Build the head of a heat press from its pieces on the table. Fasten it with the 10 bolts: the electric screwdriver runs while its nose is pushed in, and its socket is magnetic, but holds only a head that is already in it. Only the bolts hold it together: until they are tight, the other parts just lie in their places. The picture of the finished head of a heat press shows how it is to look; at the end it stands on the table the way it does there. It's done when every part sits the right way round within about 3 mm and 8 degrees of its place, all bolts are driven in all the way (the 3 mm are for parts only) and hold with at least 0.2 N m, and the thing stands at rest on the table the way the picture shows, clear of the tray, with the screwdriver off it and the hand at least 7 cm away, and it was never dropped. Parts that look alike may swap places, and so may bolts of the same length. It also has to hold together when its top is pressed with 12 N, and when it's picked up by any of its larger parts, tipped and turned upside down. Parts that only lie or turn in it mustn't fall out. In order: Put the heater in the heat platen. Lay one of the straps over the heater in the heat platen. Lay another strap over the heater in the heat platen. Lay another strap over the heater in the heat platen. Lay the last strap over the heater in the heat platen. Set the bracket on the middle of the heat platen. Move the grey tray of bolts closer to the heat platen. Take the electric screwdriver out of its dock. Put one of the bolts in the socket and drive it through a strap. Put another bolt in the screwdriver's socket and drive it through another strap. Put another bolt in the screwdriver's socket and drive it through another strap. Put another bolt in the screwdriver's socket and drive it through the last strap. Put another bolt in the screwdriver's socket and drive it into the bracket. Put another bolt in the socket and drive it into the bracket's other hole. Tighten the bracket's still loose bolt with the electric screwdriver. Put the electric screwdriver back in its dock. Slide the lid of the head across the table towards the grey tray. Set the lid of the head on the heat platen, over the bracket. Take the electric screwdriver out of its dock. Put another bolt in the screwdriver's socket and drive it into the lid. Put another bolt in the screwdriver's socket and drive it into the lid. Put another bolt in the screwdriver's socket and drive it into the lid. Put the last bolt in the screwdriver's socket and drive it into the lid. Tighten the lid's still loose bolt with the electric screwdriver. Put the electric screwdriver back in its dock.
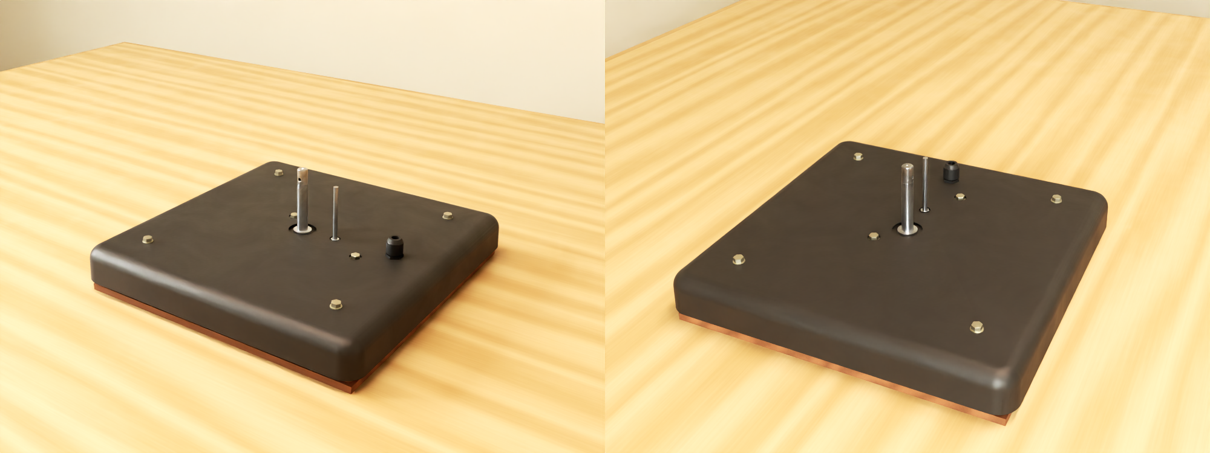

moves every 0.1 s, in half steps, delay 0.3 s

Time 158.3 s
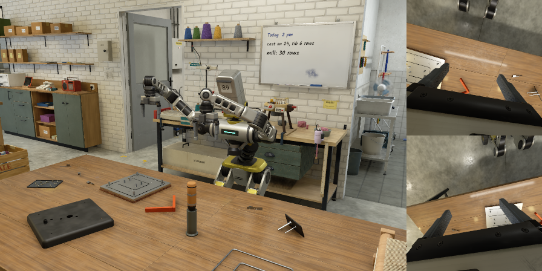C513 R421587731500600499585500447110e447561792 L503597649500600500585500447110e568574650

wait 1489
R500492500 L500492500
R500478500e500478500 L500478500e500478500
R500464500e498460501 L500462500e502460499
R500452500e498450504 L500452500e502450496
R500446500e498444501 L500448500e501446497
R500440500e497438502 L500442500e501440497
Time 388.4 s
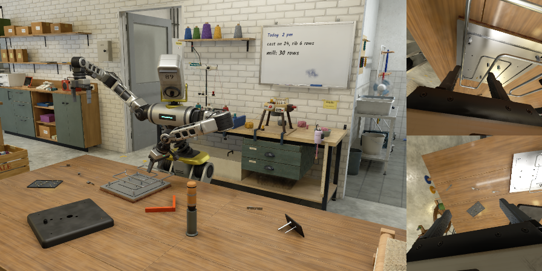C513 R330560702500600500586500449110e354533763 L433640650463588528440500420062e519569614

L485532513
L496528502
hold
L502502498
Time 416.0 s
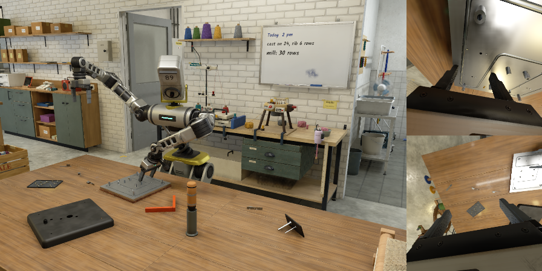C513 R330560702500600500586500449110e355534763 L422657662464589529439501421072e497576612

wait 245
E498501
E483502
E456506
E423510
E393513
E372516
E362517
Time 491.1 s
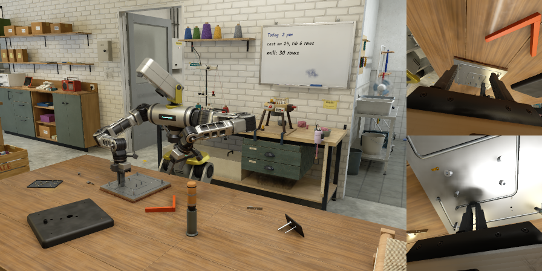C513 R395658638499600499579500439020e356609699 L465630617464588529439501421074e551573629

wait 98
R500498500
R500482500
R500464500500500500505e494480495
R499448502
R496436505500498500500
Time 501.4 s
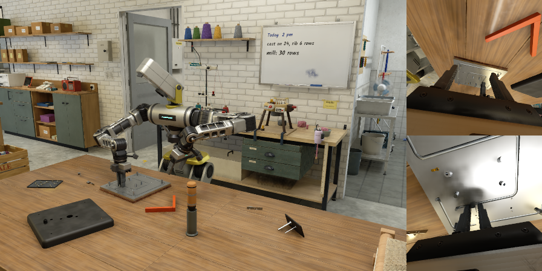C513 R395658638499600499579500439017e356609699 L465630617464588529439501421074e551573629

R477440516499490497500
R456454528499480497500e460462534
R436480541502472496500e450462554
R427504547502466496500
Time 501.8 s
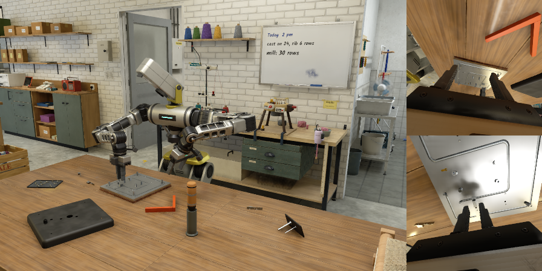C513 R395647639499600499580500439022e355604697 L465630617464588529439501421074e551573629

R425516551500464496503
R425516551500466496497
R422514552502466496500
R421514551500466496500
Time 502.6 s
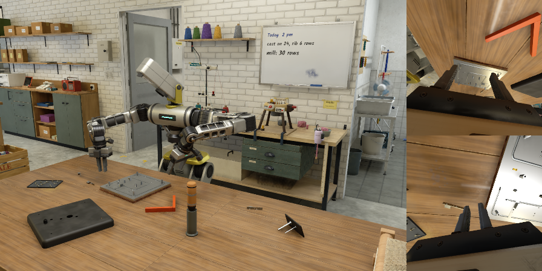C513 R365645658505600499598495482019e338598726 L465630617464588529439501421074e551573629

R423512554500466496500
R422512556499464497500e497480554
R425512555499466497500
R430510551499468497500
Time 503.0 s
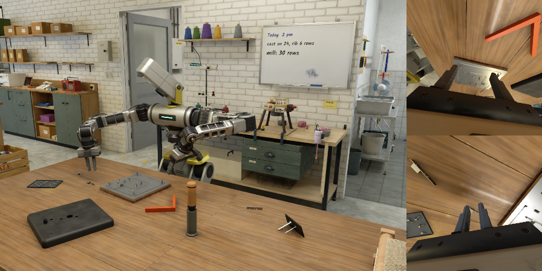C513 R347649670508600502599492509019e336595741 L465630617464588529439501421074e551573629

R447508537501476498500
R465504523501484498500
R481502511500490500500
hold
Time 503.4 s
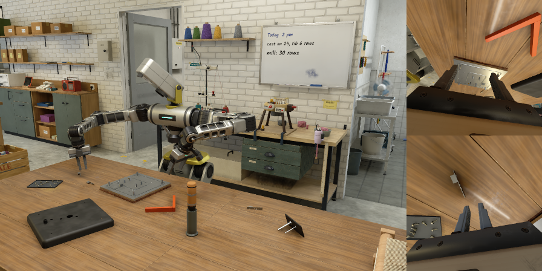C513 R330651682510599503593489534019e336592751 L465630617464588529439501421074e551573629

hold
hold
hold
hold
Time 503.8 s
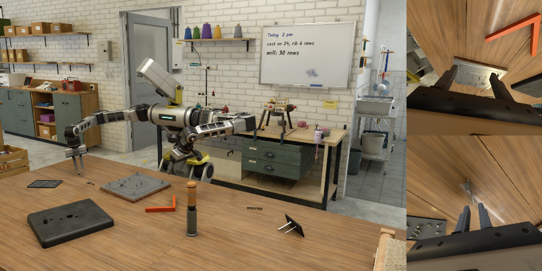C513 R325652685510599504590489541019e336592753 L465630617464588529439501421074e551573629

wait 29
R500500500501500498496
R502512501
R502528501500502500500
R501538503
R502540501
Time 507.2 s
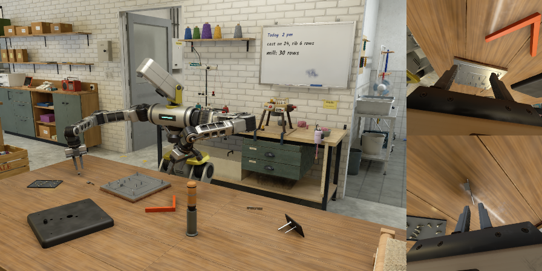C513 R326652685511599505590488541015e336592753 L465630617464588529439501421074e551573629

R502534501
R502526501499500502503
R502516501
R500506500500500500495
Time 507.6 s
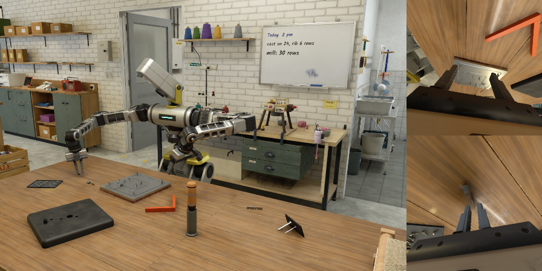C513 R326659686511599505591488540015e336594752 L465630617464588529439501421074e551573629

R500502500
R502500501500500500487
hold
R500500500
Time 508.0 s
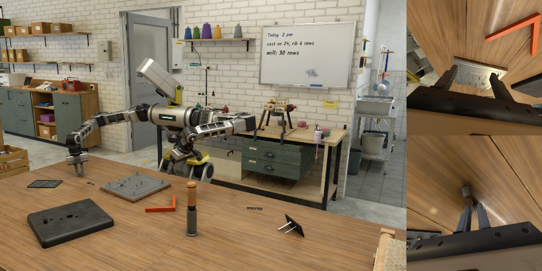C513 R326663686510599504591489540013e336595752 L465630617464588529439501421074e551573629

hold
hold
hold
hold
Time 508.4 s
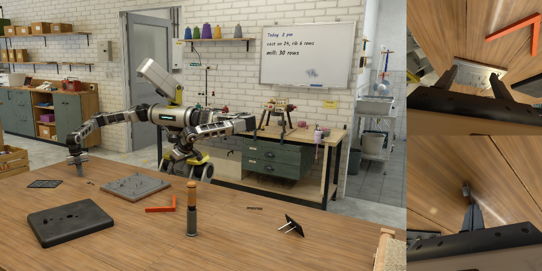C513 R326663686510599505591489540001e336595752 L465630617464588529439501421074e551573629

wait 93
R500496500
R500478500
R501458498500498500500
R513444491496494498500
R528442482492488494500
R545460475487480490500
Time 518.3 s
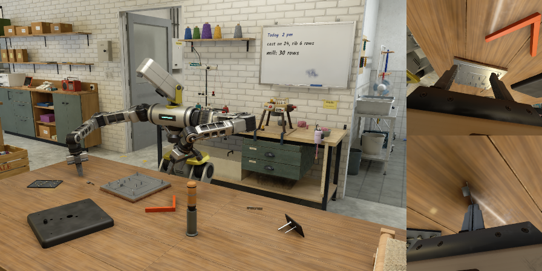C513 R326661686510599505591489540001e336594753 L465630617464588529439501421074e551573629

R558478466484472488500
R566484463483470485500e498498490
R569484462483472485500
R566482463480472486500
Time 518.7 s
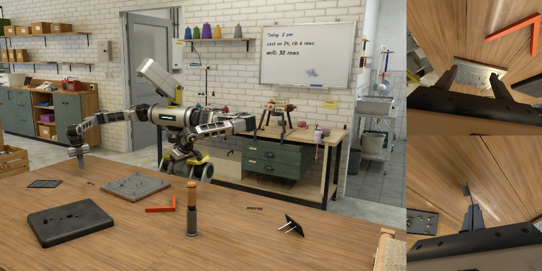C513 R332650682514599500586488550001e336592753 L465630617464588529439501421074e551573629

R566482463480470486500 L497500501499502502496
R567482465483470485500 L486498502499508506500
R567480465483472485500 L471498504499514511494
R565480466482472487500 L458498504498522514500
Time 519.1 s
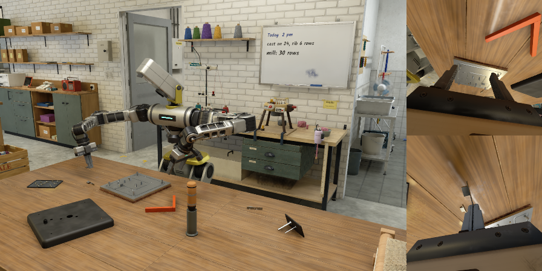C513 R345647675524597492573488567001e336592751 L465630617464588529439501421074e551573629

R564480468482470487500 L450498507498526519493
R565480466482470487500 L445498509497528521500e465496477
R565480466483472485500 L445498509497528521493
R566480467481472484500 L445498509497528521500
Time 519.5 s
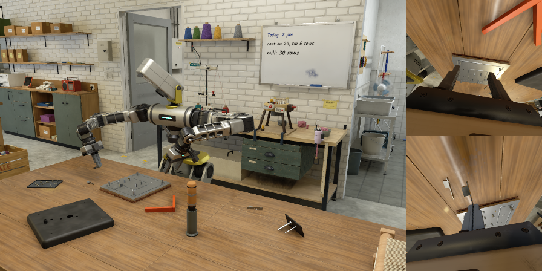C513 R362642666538591485553492585001e336595746 L459629618460586532431495428064e548573626

R567480465480472486500 L447498510497528521493
R567480465482472487500e507512457 L447498510497528521500
R565482465482472487500 L448498511499528522493
R565480466482470487500 L449498509499528522500e456510481
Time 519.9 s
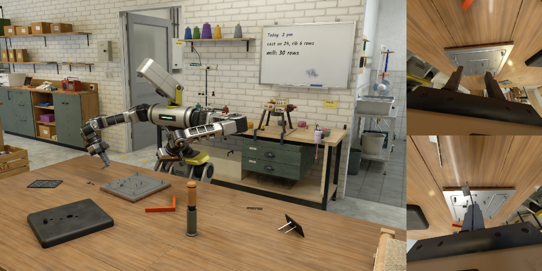C513 R377637658551584482532501595001e337598739 L447629620455580540419482445050e539574620

R566478467483470485500 L449498509497528521493
R566480469483472485500 L449500509497528521500
R566482469482472487500 L451502510497528521500
R566478469480472486500 L449500509497528521500
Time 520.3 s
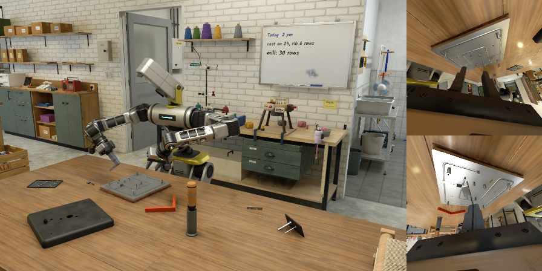C513 R392633651563576484510512599001e339601729 L435628622453573549413468464036e529576616

R562480472482474487500 L449500509497528521500
R551486477485478489500 L451498510497526521500e446516492
R536490484488484492500e515510467 L455496512497526521503
R518494491495492496500 L461496508497522516500
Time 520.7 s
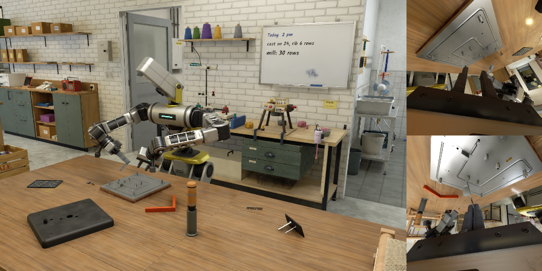C513 R405629645572568489492524597001e344605717 L425628624453568556413455482029e518581613

R505496498498498499500 L473498505498516513495
L486500502
hold
hold
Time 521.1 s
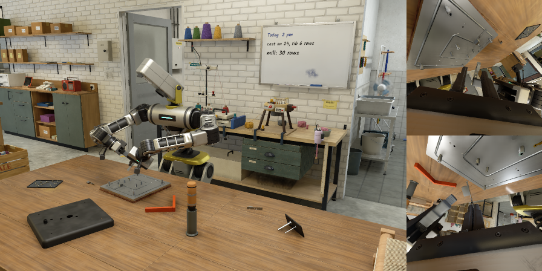C513 R415626640579561494480535592001e348608709 L414628627456562565419441502032e506584612

hold
hold
hold
hold
hold
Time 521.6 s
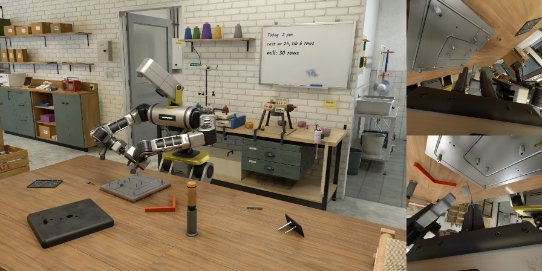C513 R415626640579562494480535592001e348608710 L412628627457561567421439505027e504585612

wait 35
L499500502500500500496
L495506511
L488514521499502502497
L485518526
L484516524
L489516519
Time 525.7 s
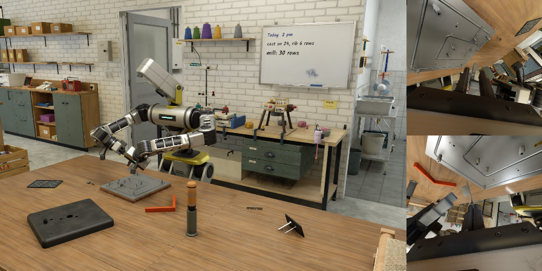C513 R415626640579562494480535592001e348608710 L411629629457561567421438505020e504585612

L490514515
L496508509
L498502504
hold
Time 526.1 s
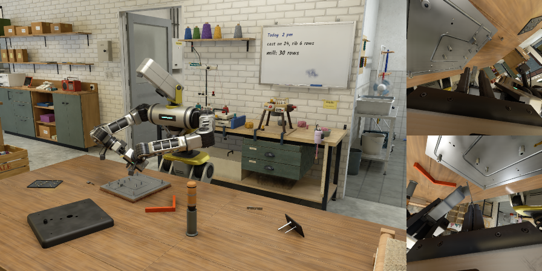C513 R415626640579562494480535592001e348608710 L408632633457561567422438506021e502587612

L500500500500500500479
hold
hold
hold
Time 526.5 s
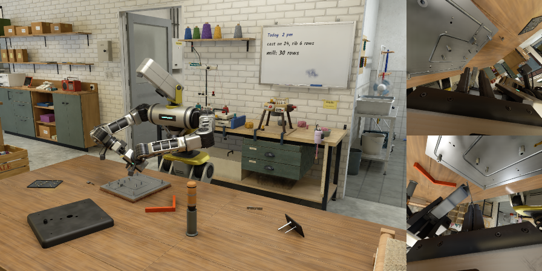C513 R415626640579562494480535592001e348608710 L408633634457561567422438506021e501588612

hold
R498500499
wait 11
R500500500500500500514
R500500500500500500512
R500500500
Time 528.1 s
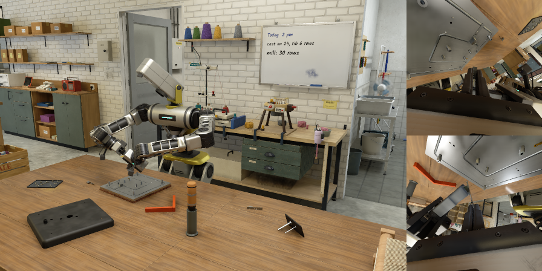C513 R415626640579561494480535592001e348608710 L408633634457561567422438505007e501588612

hold
R498500499
R488492501
R474480503500500500503
R456468504
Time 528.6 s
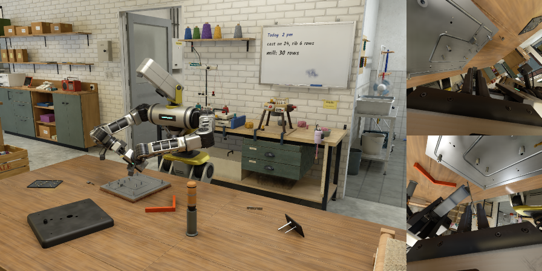C513 R415626640579561494480535592013e348608710 L408633634457561567422438506007e501588612

R445460503
R450464503
R463472503
R480486500
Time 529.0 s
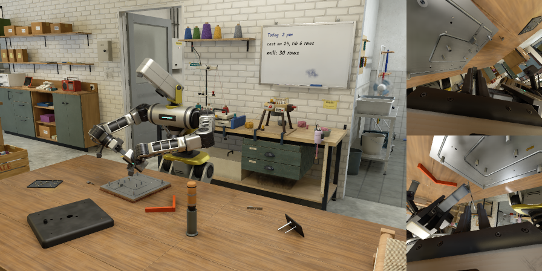C513 R409622641579561494480535592016e346606711 L408633634457561567422438506007e501588612

R494496499500500500504
hold
R502500501500500500497
hold
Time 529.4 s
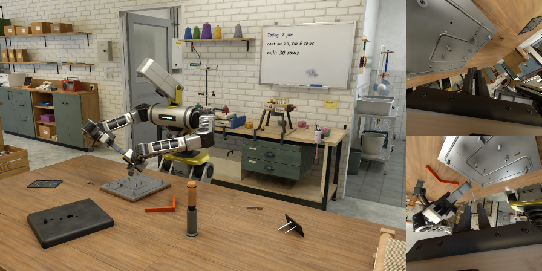C513 R401616641579561494480535592016e344602712 L408633634457561567422438506007e501588612

R500500500
hold
hold
hold
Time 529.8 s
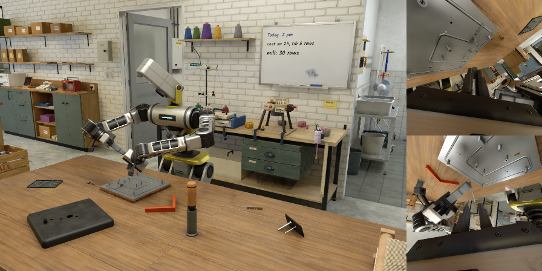C513 R401616641579561494480535592020e344602712 L408633634457561567422438506007e501588612

hold
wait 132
R496496500 L502500501501498498500
R484488501502504501500 L504502502502490492500
R475488506505512503500 L505506503502482487500
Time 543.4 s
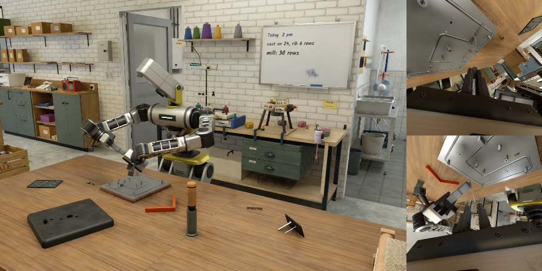C513 R401616641579561494480535592017e344602712 L408633634457561567422438506007e501588612

R477498511512522503500 L506506505501476483500e517476497
R481506513515530505500e482488538 L507504508503472479500
R484508515517532506500 L507504508503470479500e518472500
R484508515517532506500 L508506511502470481500
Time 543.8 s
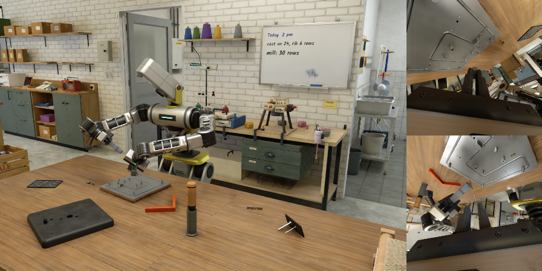C513 R397614642577563491486532594017e343601714 L409634635455563563417444497007e503587612

R483516516517532506500 L511512510503470479500
R482510516514532507500 L510506507503470479500
R481510517515532505500 L512508508503470479500
R482512516517532506500 L512508508503470479500
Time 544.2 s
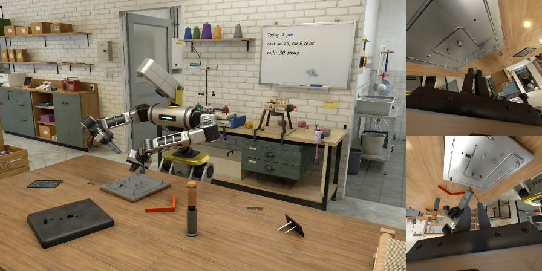C513 R393616645571568481509519598017e340599722 L410635637452569554413458476007e507581612

R482512516517532506500 L510506507504472478500e494456504
R482510516517532506500 L510506507502472477500
R483510516517532506500 L510508507501470479500
R483508516516532508500 L512508508503470479500
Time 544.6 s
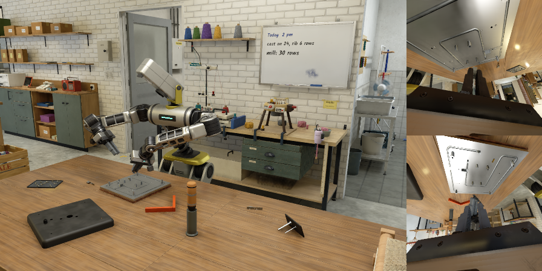C513 R389619649562574473532508594017e337597730 L413637638452576544415472455007e508574612

R483508518514532507500 L512506508503470479500
R480510519515532505500e495482524 L512506508503470479500
R480510519517532506500 L511506510503470479500
R481508517517532506500 L511506510503470479500
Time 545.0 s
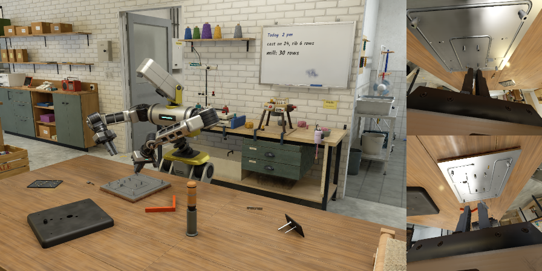C513 R385621652551580468555499584017e336594736 L415639640456583535424487436007e505564613

R481510517517532506500 L513506510503470479500e480474510
R481510517517532506500 L513506510503472479500e485488504
R481510517517532506500 L512506508503472479500e482490505
R480508519515532505500 L514508509504470478500e482494505
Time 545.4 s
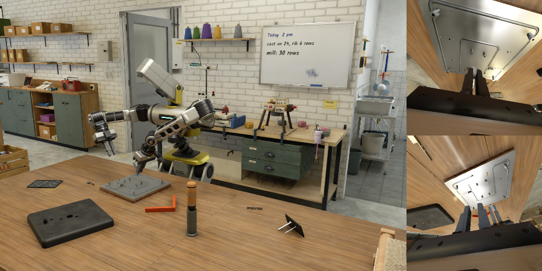C513 R381623656539586467574492567017e335591740 L418640642462588528440499420007e500555616

R482508520515532505500 L514508509503470479500
R482510520517532506500 L513506510503470479500
R482510520517532506500 L513504510503470479500e480494506
R482508520516532508500 L513504510503470479500e484504501
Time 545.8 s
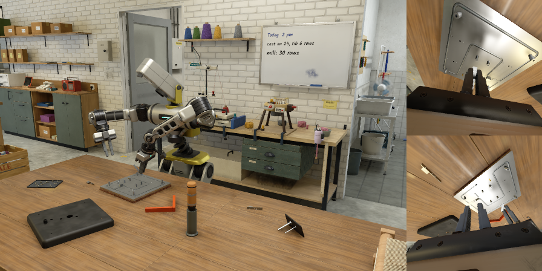C513 R376625661528591470589488545017e335589742 L421642644472593522460510409007e497553617

R483508521516532508500 L513506510503470479500
R483510521517532506500 L513506510503470479500
R482510520517532506500 L513504510503470479500
R483508521517532506500 L513504510503472479500
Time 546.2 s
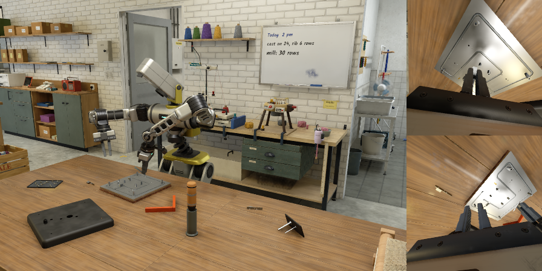C513 R372627665516596476597489520017e335588743 L424643646482596519484516403007e493551619

R483508521515532505500 L513506510503472479500
R483510521515532505500 L514506513503470479500
R483510523517532506500 L514506513503470479500
R483508521515530505500 L513504510501470478500
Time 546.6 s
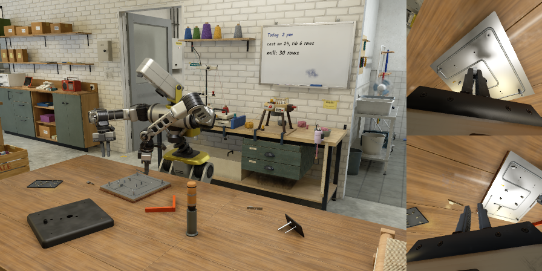C513 R369629670507599486599492494017e335587742 L426644649493598519510519402007e487549621

R488506516514524504500 L512504512503472479500
R492504512509516504500 L514504513503472479500e490514498
L515506511503470479500
L515504511503470479500e495522491
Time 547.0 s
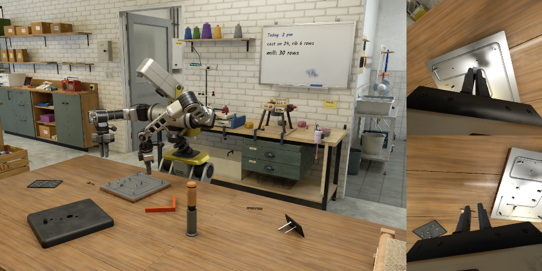C513 R365631674502600496595497470017e335587741 L429645651505598520535517408007e482548623

L514504513503470479500
L512504512503470479500
L513504515503472479500e494520495
L512508512502472481500e499528488
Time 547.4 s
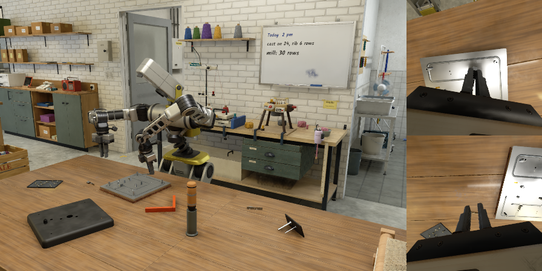C513 R364631675500600499594500465017e335587741 L433646654515596525557512419007e480551622

L513514510502474481500
L509522509502480486500e498534490
L503532504
L500530500
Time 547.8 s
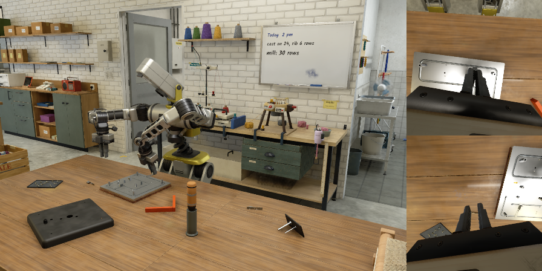C513 R364631675500600499594500465017e335587741 L435648657524592531575503434007e479556621

L500514500500500500500
hold
L500500500
hold
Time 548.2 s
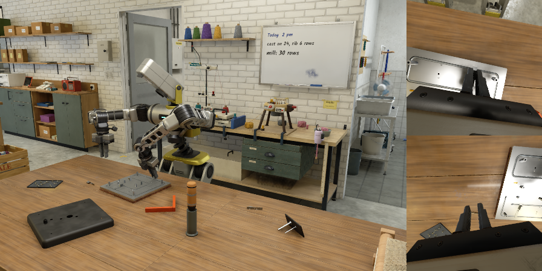C513 R364631675500600499594500465017e335587741 L436654658526590534579500439007e478562619

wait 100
L500502500
L500510500
L498516499497502501500
L498516499
L501510498
L501504498
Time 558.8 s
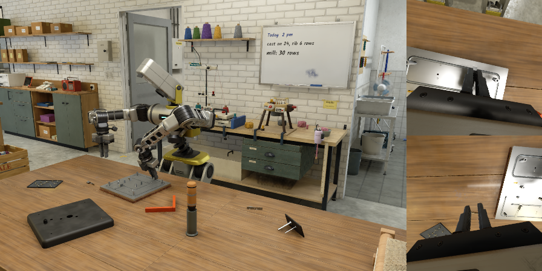C513 R364631675500600499594500465017e335587741 L436655658526591534579500439007e477563619

hold
hold
hold
hold
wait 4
